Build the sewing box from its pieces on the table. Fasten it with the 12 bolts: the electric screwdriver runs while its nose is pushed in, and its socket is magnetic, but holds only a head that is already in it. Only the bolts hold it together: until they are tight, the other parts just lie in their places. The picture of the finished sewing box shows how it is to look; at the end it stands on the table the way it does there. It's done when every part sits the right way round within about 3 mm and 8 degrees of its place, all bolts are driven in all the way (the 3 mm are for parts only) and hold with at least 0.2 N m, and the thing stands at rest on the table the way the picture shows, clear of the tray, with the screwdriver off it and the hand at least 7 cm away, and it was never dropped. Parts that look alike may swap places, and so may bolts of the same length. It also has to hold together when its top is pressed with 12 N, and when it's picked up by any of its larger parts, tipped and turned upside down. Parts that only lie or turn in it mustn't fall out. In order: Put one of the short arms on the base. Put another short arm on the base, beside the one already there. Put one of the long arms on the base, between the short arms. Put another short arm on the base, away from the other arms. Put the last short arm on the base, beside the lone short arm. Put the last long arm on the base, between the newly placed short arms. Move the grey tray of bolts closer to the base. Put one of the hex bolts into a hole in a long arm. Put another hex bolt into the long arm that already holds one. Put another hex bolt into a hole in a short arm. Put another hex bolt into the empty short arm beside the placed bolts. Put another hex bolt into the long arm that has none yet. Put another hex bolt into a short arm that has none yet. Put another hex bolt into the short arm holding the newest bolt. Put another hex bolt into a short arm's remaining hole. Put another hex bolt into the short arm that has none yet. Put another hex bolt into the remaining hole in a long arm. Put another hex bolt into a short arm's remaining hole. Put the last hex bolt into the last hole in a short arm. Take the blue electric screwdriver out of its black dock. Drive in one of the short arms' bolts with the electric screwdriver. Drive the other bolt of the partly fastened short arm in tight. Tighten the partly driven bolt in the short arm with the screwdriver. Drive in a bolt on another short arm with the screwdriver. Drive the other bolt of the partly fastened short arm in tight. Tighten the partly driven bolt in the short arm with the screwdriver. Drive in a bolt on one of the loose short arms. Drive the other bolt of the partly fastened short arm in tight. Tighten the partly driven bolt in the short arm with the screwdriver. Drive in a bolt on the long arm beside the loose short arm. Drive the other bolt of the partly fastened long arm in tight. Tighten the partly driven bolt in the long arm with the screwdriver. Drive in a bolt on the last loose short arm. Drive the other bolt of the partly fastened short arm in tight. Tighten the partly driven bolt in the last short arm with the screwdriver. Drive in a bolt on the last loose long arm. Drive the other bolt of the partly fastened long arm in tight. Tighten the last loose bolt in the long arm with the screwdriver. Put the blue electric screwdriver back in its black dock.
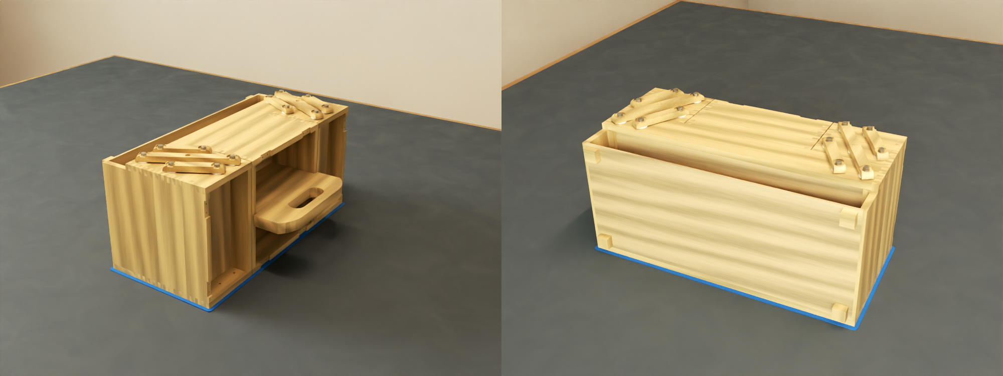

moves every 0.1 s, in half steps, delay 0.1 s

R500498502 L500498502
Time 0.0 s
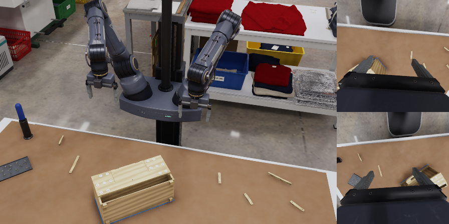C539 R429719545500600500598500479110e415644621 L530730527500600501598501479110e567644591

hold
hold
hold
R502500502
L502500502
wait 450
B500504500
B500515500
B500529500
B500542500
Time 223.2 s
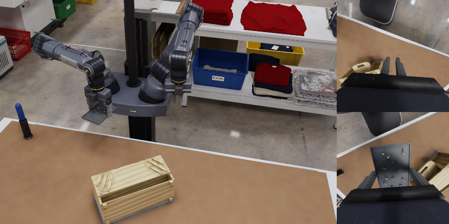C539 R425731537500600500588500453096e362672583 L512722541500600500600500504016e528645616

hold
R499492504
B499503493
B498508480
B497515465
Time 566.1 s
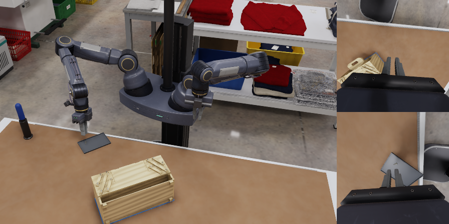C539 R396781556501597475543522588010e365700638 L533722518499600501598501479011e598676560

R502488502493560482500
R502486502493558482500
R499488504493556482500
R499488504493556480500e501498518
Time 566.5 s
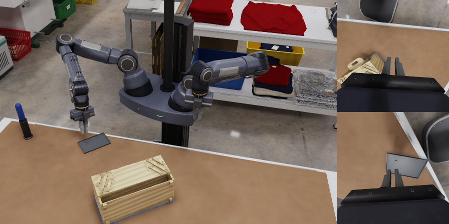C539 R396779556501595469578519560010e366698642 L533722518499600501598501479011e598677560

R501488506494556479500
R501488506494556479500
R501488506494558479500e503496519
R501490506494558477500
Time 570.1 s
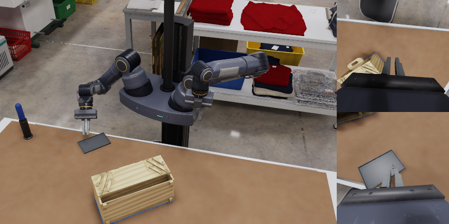C539 R396789562504571430400499493010e398785672 L533722518499600501598501479011e597677560

R502508502
hold
hold
R500498500
hold
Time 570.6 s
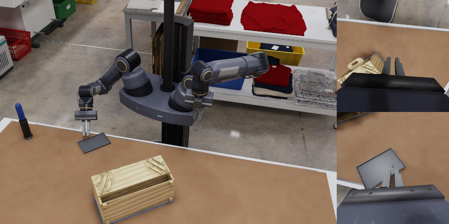C539 R396791562504571430400499494010e399785672 L533722518499600501598501479011e597677560

hold
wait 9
R500500498
R499500496498500498500
hold
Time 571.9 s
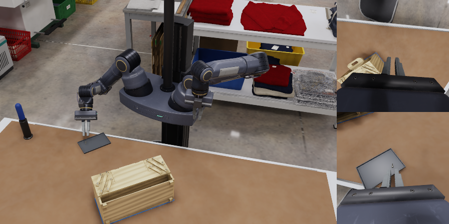C539 R396791562504571430400499494010e399785672 L533722518499600501598501479011e597677560

hold
hold
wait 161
L497498504500498500500
R500494502500500502500 L495500505498496500503
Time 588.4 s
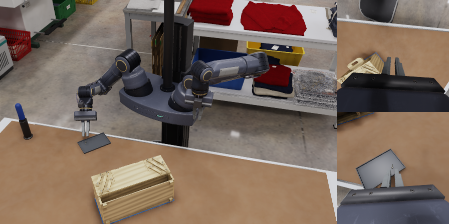C539 R395791562505570429400500494010e399785672 L533722518499600501598501479011e597677560

R499480504503496507500e483490491 L482500507496490499500
R496462509506490511500 L465502512496478501500
R493440517509482516500 L444502518491466502500
R491424527514474523500e406400501 L428504526489456502496
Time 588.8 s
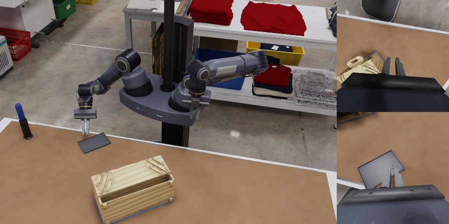C539 R395785563504573432401495489010e391779670 L527722520499600498600501491014e594672560

R489416537517466528500 L417508530487448502500
R484412544519462532500 L411512529487444504500e426426517
R481416547517460530500 L411514529486446508506
R478420551517460528500 L416512527486448510500
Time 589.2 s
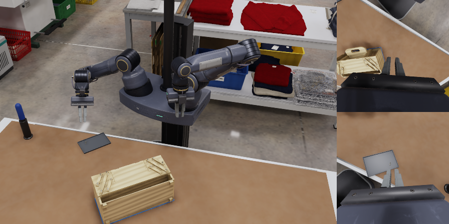C539 R392767570503581442410478463010e374755671 L510725525501599490596502528010e579657563

R475422557518460526500 L418512528486448510500e436472482
R474424562518458524500 L418514528488448510500e443500445
R473428568520458522500e495404538 L416520527488448512500
R471430572520456522500e510380557 L413522529485446514500
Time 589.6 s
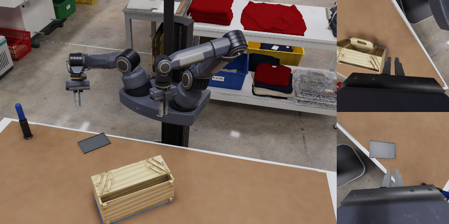C539 R387751583503589454430469435010e371735677 L492728531501598481578511562010e565655555

R466434577521454520500e527374566 L413520531485446514500
R465438581519454518500e541382566 L415520529487446516500
R465442583519452518500e552394562 L416524527487446518500e400512455
R464446585519452516500e557400553 L415524529484446519500
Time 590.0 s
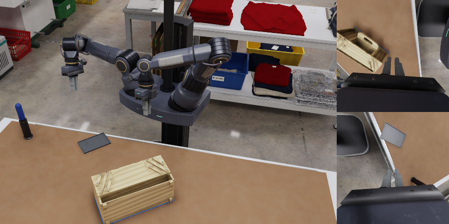C539 R380737599502595469460472413010e379709690 L474733537502596472547524585010e544656544

R464454587522452514500e561414544 L417530530484446519500
R461454590522450512500e561420535 L417526530486446522500
R461462590521450510500e552442528 L421530530486448522500
R461464590521452508500e547454523 L417530530485448524500
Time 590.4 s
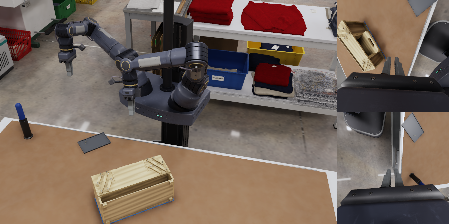C539 R371728618501599485497485401010e391694699 L456739544502593463507537593010e521660542

R464474585519456506500e541462518 L420534528485450526500
R471482572517462505500e534472514 L418538526485448526500
R480488553512472502500 L420540526485450528500
R491494529508484501500 L424542527485452528500
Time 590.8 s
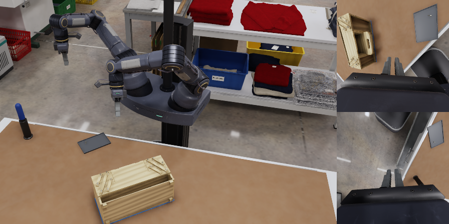C539 R364723634500600497526497404010e398688702 L438747550503589454466544583010e498666547

R497496514 L426544525486452530500
R501498504 L425546523486452532500
L429548520486454532500
L434552518486454532500
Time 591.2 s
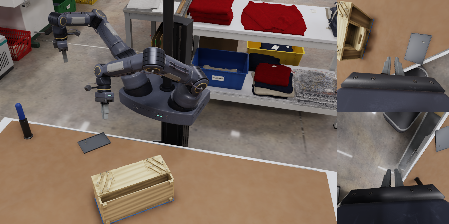C539 R363722637500600500531500405010e398688702 L422757555503584445431541559010e480674556

L436558517486454534500
L438560517486456534500
L442564518485458536500
L448568519485460536500
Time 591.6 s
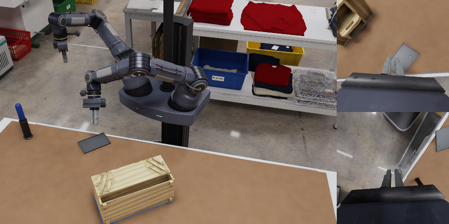C539 R363722636500600500531500405010e398688702 L408770559504578438408527528010e465687567

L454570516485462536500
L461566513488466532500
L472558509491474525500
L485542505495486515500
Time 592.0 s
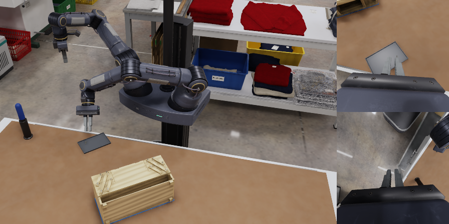C539 R363722636500600500531500405010e398688702 L398785562504573431400505500010e456702578

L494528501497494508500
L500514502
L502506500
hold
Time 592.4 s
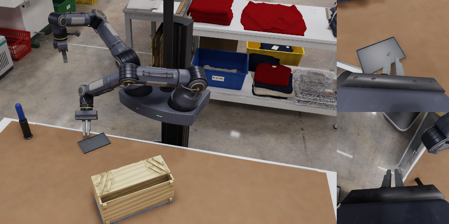C539 R363722636500600500531500405010e398688702 L396790562504571430400500495010e455706579

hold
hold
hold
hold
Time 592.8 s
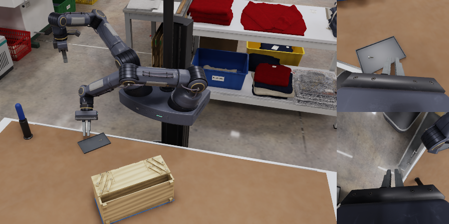C539 R363722636500600500531500405010e398688702 L396791562503571430400500495010e455706579

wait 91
L502494500
L504488501502504500500
L508480499506512499500
L513474498511522496500
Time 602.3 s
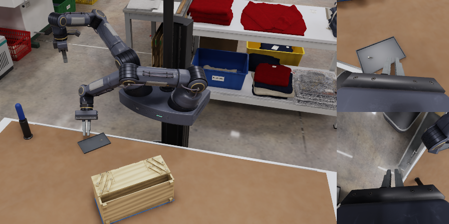C539 R363722636500600500531500405010e398688702 L397789562502572431400501498010e456702577

L518472499515534495500
L526472501517546495500e544438435
L535474500517554495500
L539480499515556497500
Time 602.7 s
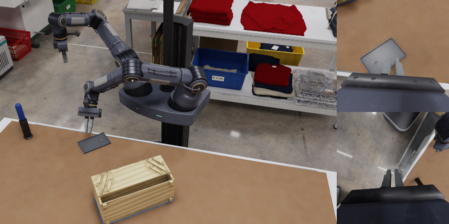C539 R363722636500600500531500405010e398689702 L401784562487579441403503526010e466689564

L540486501513558498500
L540490501510558500500
L541494499506560503500
L541498499503560507500
